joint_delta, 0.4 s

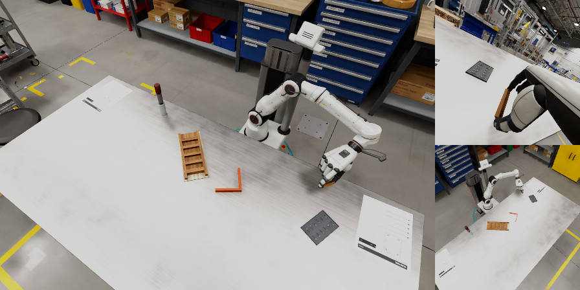R joints -79 22 83 -91 114 80, 369 502 813, 32 -7 -94, 81 -49 31, 59, tips 22 11 177, 21 118 178, 9 64 89, -14 61 80, -31 60 72. Torso joints 179. Base. Camera 1155 350 1847, -53 -32 -78, -52 86 0

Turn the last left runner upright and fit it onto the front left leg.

R501523467476509319485t500516500i501485499m500499501r500500500l500499500 B500500500
